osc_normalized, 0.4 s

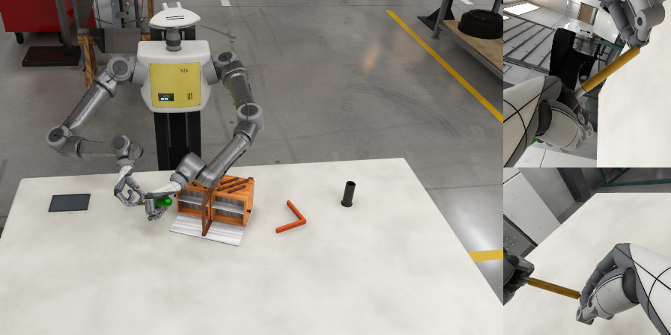R 720 -150 154, 55 64 -54, 59 -75 -29, 0, tips 19 45 123, 20 56 124, 6 47 75, -11 44 67. L 848 -96 177, 65 -15 -74, -17 93 -34, 0, tips 23 -65 115, 22 -42 71, 6 -40 72, -10 -39 64. Base. Camera 2077 -5 1333, -78 15 -60, 15 99 5

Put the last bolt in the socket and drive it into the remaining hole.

[0.005, -0.012, 0.005, 0.000, -0.005, -0.002, 1.00, 0.000, 0.000, 0.000, 0.000, 0.000, 0.000, 0.000, 0.000, 0.000, 0.000, 0.000, 0.000, 0.000, 0.000, 0.000, 0.000, 0.000, 0.000, 1.00, 0.000, 0.000, 0.000, 0.004, -0.006, 0.005, 0.000, 0.000, 0.000, 0.000, 0.000, 0.000, 0.000, 0.000, 0.000]
